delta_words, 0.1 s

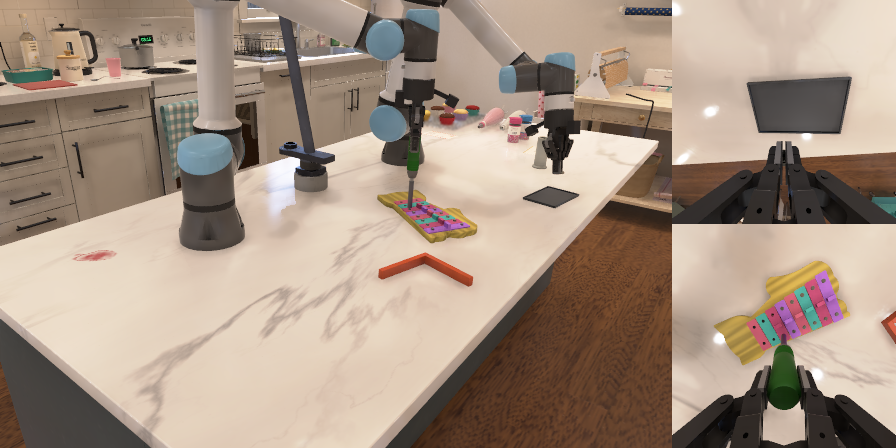R 196 316 1259, 0 100 -1, -11 -1 -99, 29. L 618 416 1395, 5 97 -26, 78 12 61, 3. Camera 516, 0 39 92, 100 -1 0

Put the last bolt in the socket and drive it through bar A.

R down 4 tipaway 0 close 29 L left 17 down 1 near 14 tipnear 7 cw 5 tipright 3 close 3
